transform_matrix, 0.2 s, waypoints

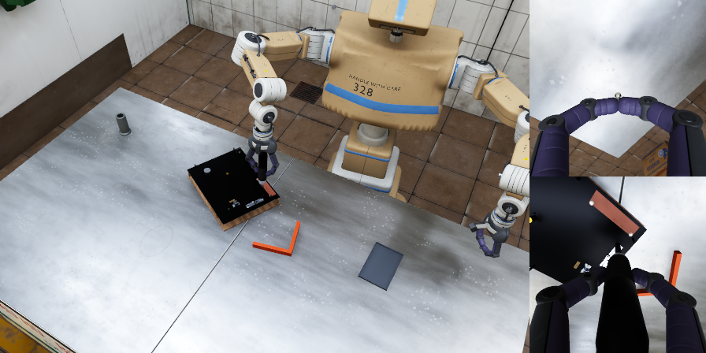R 472 -304 173, 10 1 -100, 5 100 2, 22, tips 0 -18 145, 0 21 146. L 481 414 99, 0 0 -100, -88 -47 0, 0, tips 0 7 130, 0 -6 130. Base. Camera 1400 44 1270, -62 -23 -75, -34 94 0
right matrix: -0.994 0.051 0.095 0.472 0.053 0.999 0.014 -0.304 -0.094 0.019 -0.995 0.173; gripper: 0.022; thumb: 0.000 -0.018 0.145; index: 0.000 0.021 0.146
left matrix: 0.474 -0.880 -0.004 0.481 -0.880 -0.474 -0.001 0.414 -0.002 0.004 -1.000 0.099; gripper: 0.000; thumb: 0.000 0.007 0.130; index: 0.000 -0.006 0.130
base: 0.000 0.000 0.000

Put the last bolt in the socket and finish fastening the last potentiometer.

right matrix: -0.997 0.051 0.066 0.475 0.052 0.999 0.009 -0.305 -0.066 0.013 -0.998 0.180; gripper: 0.007; thumb: 0.000 0.010 0.131; index: 0.000 -0.020 0.123
left matrix: 0.475 -0.880 -0.005 0.482 -0.880 -0.475 0.000 0.414 -0.002 0.004 -1.000 0.099; gripper: 0.001; thumb: 0.000 0.004 0.128; index: 0.000 0.003 0.123
